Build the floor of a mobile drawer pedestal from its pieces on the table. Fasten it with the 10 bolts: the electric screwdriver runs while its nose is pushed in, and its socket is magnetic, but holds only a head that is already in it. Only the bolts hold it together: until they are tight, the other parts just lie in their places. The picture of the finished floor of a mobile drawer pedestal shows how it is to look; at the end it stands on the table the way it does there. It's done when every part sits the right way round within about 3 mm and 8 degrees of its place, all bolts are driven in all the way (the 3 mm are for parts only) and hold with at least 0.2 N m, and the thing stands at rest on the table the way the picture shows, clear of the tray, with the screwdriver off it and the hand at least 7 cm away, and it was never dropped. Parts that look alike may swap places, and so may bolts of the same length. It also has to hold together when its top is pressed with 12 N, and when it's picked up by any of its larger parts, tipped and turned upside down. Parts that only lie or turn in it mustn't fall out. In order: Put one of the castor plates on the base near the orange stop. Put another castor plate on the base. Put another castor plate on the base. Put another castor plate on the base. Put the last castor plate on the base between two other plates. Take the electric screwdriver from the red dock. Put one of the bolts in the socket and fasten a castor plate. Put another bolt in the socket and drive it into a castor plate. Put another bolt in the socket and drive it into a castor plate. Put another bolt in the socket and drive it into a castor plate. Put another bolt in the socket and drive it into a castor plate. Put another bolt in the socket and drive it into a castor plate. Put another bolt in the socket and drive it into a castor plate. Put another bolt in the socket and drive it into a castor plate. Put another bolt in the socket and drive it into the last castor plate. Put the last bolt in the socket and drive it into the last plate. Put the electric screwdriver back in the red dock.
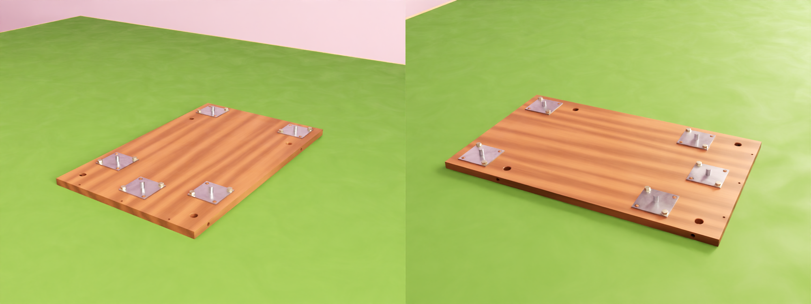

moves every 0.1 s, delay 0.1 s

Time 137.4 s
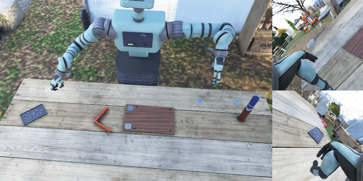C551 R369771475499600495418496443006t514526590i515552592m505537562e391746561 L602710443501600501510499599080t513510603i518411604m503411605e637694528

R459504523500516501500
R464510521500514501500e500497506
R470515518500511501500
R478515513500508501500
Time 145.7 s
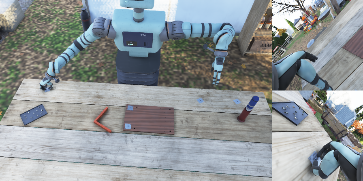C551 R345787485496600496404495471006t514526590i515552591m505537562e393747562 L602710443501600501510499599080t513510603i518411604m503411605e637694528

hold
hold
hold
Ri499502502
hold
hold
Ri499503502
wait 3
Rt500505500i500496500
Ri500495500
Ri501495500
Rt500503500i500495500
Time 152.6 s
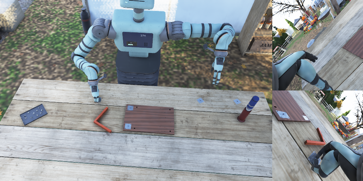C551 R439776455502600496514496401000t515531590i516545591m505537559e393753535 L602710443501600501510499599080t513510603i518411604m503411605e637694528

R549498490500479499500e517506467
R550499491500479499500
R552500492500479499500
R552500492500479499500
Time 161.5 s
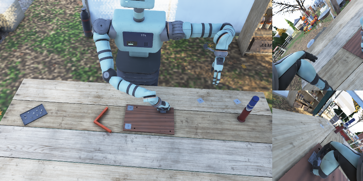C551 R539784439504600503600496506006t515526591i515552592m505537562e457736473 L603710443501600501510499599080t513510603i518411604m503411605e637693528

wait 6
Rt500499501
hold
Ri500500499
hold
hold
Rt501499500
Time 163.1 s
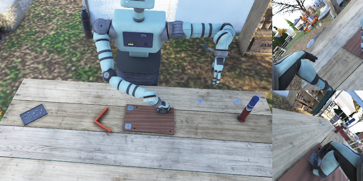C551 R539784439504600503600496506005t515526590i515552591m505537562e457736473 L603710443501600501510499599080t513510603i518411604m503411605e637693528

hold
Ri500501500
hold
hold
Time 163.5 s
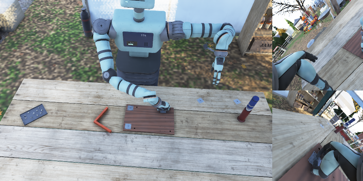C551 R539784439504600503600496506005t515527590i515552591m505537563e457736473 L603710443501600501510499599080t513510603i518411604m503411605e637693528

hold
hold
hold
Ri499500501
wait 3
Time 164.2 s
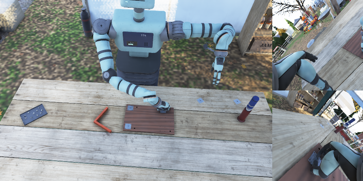C551 R539784439504600503600496506006t515526590i515552592m505537563e457736473 L603710443501600501510499599080t513510603i518411604m503411605e637693528

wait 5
Ri500501500
Rt500499500
hold
hold
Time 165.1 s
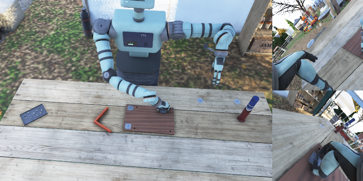C551 R539784439504600503600496506006t515526590i515552592m505537563e457736473 L603710443501600501510499599080t513510603i518411604m503411605e637693528

Rt500499500
Rt500500501
Rt500500501
hold
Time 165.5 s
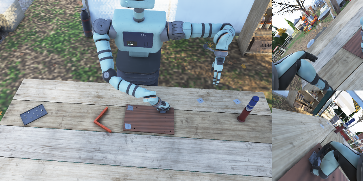C551 R539784439504600503600496506006t515526590i515552591m505537563e457736473 L603710443501600501510499599080t513510603i518411604m503411605e637693528

hold
Rt500499500
hold
hold
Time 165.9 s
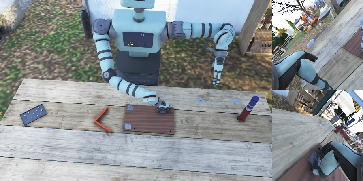C551 R539784439504600503600496506006t515527590i515553591m505537563e457736473 L603710443501600501510499599080t513510603i518411604m503411605e637693528

hold
hold
Rt500500501
Rt500500501i499500501
hold
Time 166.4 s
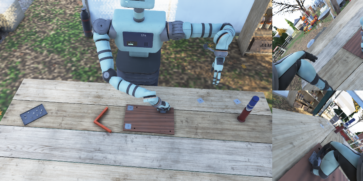C551 R539784439504600503600496506006t515527590i515553591m505537563e457736473 L603710443501600501510499599080t513510603i518411604m503411605e637693528

hold
Rt500500499
Rt500500499
hold
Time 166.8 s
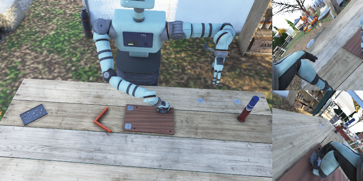C551 R539784439504600503600496506005t515527590i515552592m505537563e457736473 L603710443501600501510499599080t513510603i518411604m503411605e637693528

Rt500500501
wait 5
Rt500499501i499501500
hold
hold
hold
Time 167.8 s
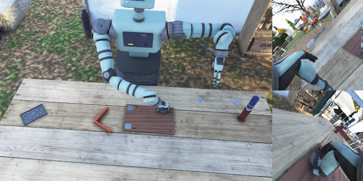C551 R539784439504600503600496506005t515527590i515552592m505537563e457736473 L603710443501600501510499599080t513510603i518411604m503411605e637693528

hold
hold
hold
hold
hold
Rt500498501
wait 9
Rt500498502i499500500
hold
hold
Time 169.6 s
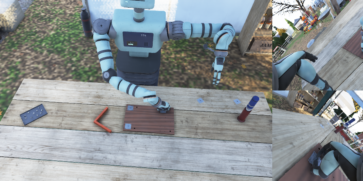C551 R539784439504600503600496506005t515527590i515553592m505537563e457736473 L603710443501600501510499599080t513510603i518411604m503411605e637693528

Ri500499500
Ri500499500
Ri500499500
Ri500501500
Rt500497501i500501500
R498499501
hold
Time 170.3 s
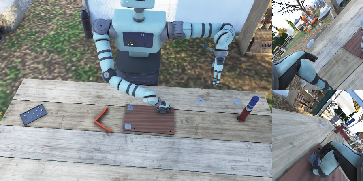C551 R539784439504600503600496506005t515527591i515553592m505537563e457736473 L603710443501600501510499599080t513510603i518411604m503411605e637693528

R499499500
hold
Rt500499501
hold
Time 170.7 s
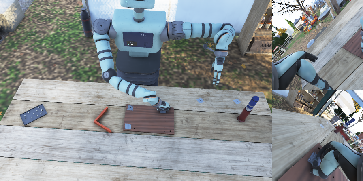C551 R539784439504600503600496506007t515525591i515553592m505537563e457736473 L603710443501600501510499599080t513510603i518411604m503411605e637693528

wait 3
Rt500500501
hold
Rt500504500i501495500
hold
Rt500504500i501495500
Ri500495500
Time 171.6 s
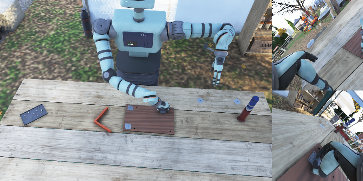C551 R539784439504600503600496506002t515528591i516549592m505537563e457736473 L603710443501600501510499599080t513510603i518411604m503411605e637693528

Rt500502500i500495500
Rt500503500i500499500
Rt500499500i500499500
Rt500500499i500498499m500500499
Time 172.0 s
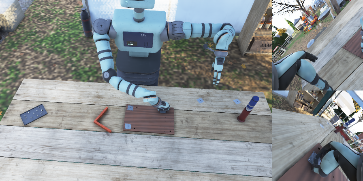C551 R539784439504600503600496506000t515531591i516546592m505537562e457736473 L603710443501600501510499599080t513510603i518411604m503411605e637693528

Rm500500498
Rt500501499m500500497
hold
Rm500500498
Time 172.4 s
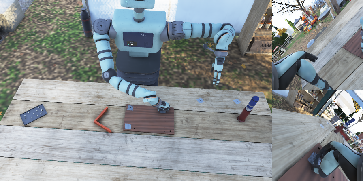C551 R539784439504600503600496506000t515530590i516545592m505537561e457736473 L603710443501600501510499599080t513510603i518411604m503411605e637693528

hold
hold
hold
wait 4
R499499502499502500500
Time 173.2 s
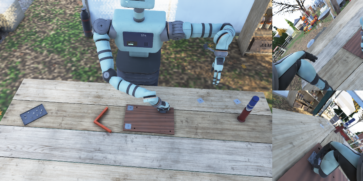C551 R539784439504600503600496506000t515530590i516545592m506537559e457736473 L603710443501600501510499599080t513510603i518411604m503411605e637693528

R499499502499506500500
R499499502500507500500
R499499502500507500500
R499498502500505499500
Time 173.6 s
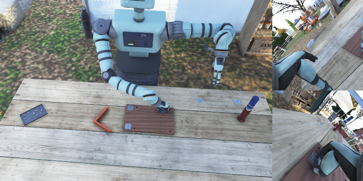C551 R539785439504600502600496499000t515530590i516545592m506537559e456737473 L603710443501600501510499599080t513510603i518411604m503411605e637693528

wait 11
Rt500501500
Rt500501500i500499500
Rt500499500i500501500
Rt500498500i500502500
Rt500497500i500503500
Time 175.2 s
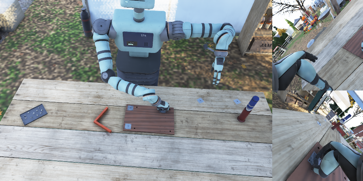C551 R539785440505600502600495495000t515530590i516545592m506537559e455738474 L603710443501600501510499599080t513510603i518411604m503411605e637693528

Rt500497500i499503500
Ri499506500m500500502
Rt500499500
Rm500500503
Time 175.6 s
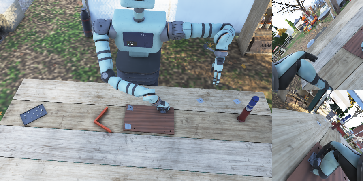C551 R539785440505600502600495495005t515526590i515550592m506537560e455738474 L603710443501600501510499599080t513510603i518411604m503411605e637693528

hold
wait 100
Lm500501500
Li498500500m500516499
Li496500500m500537488
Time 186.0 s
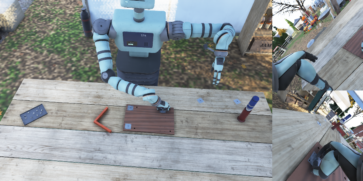C551 R539785440505600502600495495006t515526590i515553592m506537562e455738474 L603710443501600501510499599080t513510603i518411604m503411605e637693528

Li496500500m501547468
Li497500500m502536463
Lm501516473
hold
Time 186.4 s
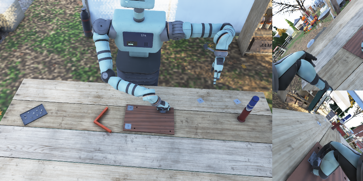C551 R539785440505600502600495495006t515526590i515553592m506537562e455738474 L603710443501600501510499599061t513510603i513411604m505461573e637693528

Lm500502494
Lm500501495
hold
hold
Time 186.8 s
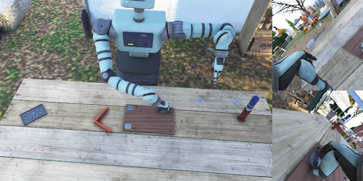C551 R539785440505600502600495495006t515526590i515553592m506537562e455738474 L603710443501600501510499599060t513511603i513411604m505464563e637693528

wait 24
Rt500501500i500499500 L499498503t500496501i500504501
R499496501 L500499506t500492501i500509500
R499493500500501500500 L502501508t500489496i500512494
R497489499500502500500 L502504510t500487490i500514487
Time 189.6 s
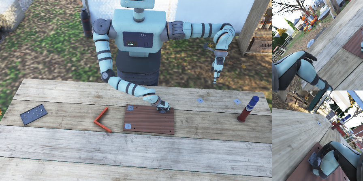C551 R539784440505600502600495495005t515527590i515552592m506537562e455738474 L603710444501600501510499599054t513507604i513416605m505464562e637694529

R492484499500504500500 L502509510t500488487i500511488
R482479498500509500500 L502515507t500490489i500510492
R470479495500515500500 L501519505t501489494i501510497
R459484493500520500500 L500520505t501489498i501510500
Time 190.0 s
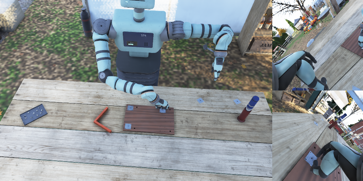C551 R535778439505600502599495487005t515527590i515552592m506537562e449737472 L604715447501600501510499599030t513491593i513432592m505464562e637699533

R452489493500524500500 L500519504t501489499i501512500
R450491494500526500500 L501519504t501491500i501505500
R450492494501526501500 L501520504i501505500
R449492494501526501500e466506514 L500521504t500496500
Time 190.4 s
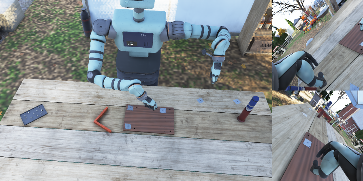C551 R516772436506600499588495453005t515527590i515552592m506537562e430739475 L605725449501600501510499599012t514479590i514445592m505464562e636706536

R448492495500526500500 L500521503t499503500i500503499
R449491497500526500500 L500521503t500498498i501509497m500500499e495518504
R450490497500526501500 L500521503t501490495i502514493m501500497
R450490497500527501500 L501521504t502483492i503517490
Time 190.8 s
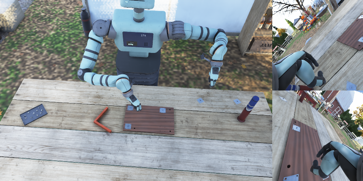C551 R494769435505600498563495422005t515527590i515552592m506537562e415741482 L605735450501600501510499599008t514477590i515449591m505464562e634713539

R449491498501526501500 L501521504t500502502i499494503m500499502
R449491500501523501500 L500520504t500505503m500500502
R450492501500520501500 L499520504
R449493502500516501500 L499521504500499500500t500502501m500500501
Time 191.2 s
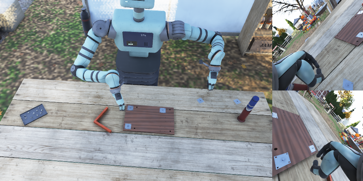C551 R473765434504600496529495404005t515527590i515552592m506537562e403740489 L606745451501600501510499599001t515471589i516452590m505464561e632720543

R448493504500512501500 L499521504
R448492506501509501500 L500521504e490518506
R448492508501506500500 L501522504
R450493509500503500500 L502522504
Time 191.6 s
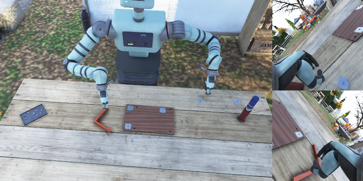C551 R451762435503600496509496401005t515527590i515552592m506537562e389735499 L606756452501600501509499600005t515473590i515448592m505464562e628727546

R451493509 L501521504
R451491510 L501520505
R451491511e477478534 L501520505
R451493511 L501520506500499500500
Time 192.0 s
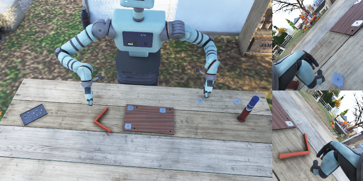C551 R426758440503600496507495400005t515527590i515552592m506537562e374723519 L607767454501600501509499600005t515473590i515448592m505464562e622735550

R452495511 L501519507
R453495511 L503518508500499499500
R460496511e493483526 L503516509e487511509
R473498509 L502511507
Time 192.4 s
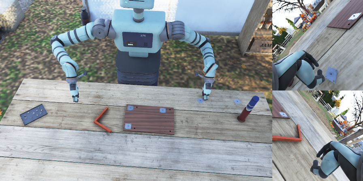C551 R408756444503600496507495400005t515527590i515552592m506537562e369715530 L608775456502600501508499600005t515473590i515448592m505464562e619738553

R484500506 L501507504
hold
hold
hold
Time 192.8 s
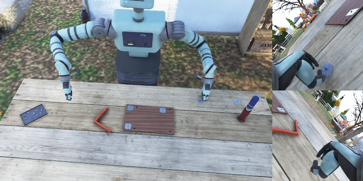C551 R400756447503600496507496400005t515527590i515552592m506537562e368712536 L608779458502600501508499600005t515473590i515448592m505464562e616741555

R500498501
hold
hold
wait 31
L499501501500498500500
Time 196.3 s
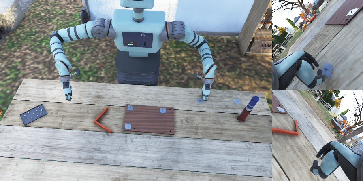C551 R400756447503600496507496400005t515527590i515552592m506537562e368712536 L608779458502600501508499600005t515473590i515448592m505464562e616741555

L498503501500494500500
L496505501499491500500
L494507501499488500500
L495508501500490500500
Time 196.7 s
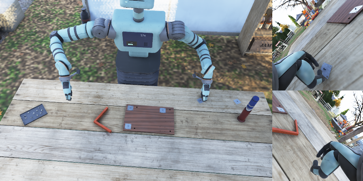C551 R400756446503600496507496400005t515527590i515552592m506537562e368712536 L607781458502600501500499600005t515473590i515448592m505464562e613743555

L497508501500495500500
L499507501
L500505501
L500502500
